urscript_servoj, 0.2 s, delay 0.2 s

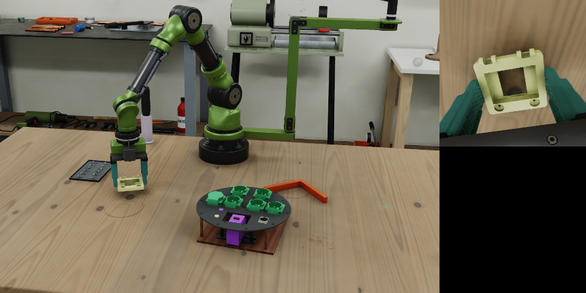R joints 32 29 -4 111 -9 46 -71, 322 -228 796, 0 0 -100, -37 93 0, 72. Camera 1726 242 1466, -92 -14 -36, -15 99 1
servoj([0.5635, 0.5047, -0.0647, 1.9412, -0.1524, 0.8049, -1.2467])
rq_move(59)

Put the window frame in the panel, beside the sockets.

servoj([0.3914, 0.4151, -0.0718, 1.8855, -0.2217, 0.9890, -1.0481])
rq_move(86)
